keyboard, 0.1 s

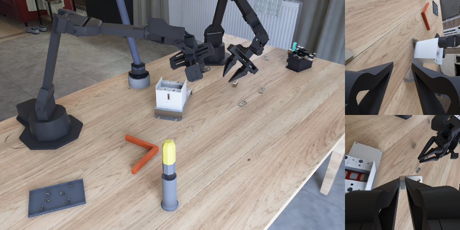R 94 471 1031, 37 78 51, 92 -40 -5, 7. L 213 544 1124, -66 68 -32, -72 -69 1, 32. Camera 664, 0 54 84, 100 1 0

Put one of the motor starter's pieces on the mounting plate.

R> a6 f1 w5 k4 q6 l1 x7 L> f4 w10 k1 e4 l6 x5
